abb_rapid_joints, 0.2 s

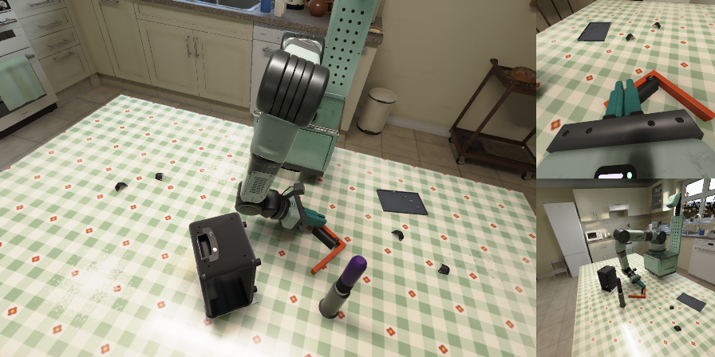R joints -8 73 -12 120 80 74 -24, 266 141 44, -30 86 -41, 91 38 14, 6. Camera 764 76 651, -70 -14 -70, -28 95 9
MoveAbsJ [-8.2,72.6,-11.8,119.6,79.6,74.2,-23.8], vmax, fine, tool0;
g_MoveTo 6.1;

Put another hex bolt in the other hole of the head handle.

MoveAbsJ [-7.7,72.4,-11.1,119.9,79.9,72.6,-24.4], vmax, fine, tool0;
g_MoveTo 0.1;
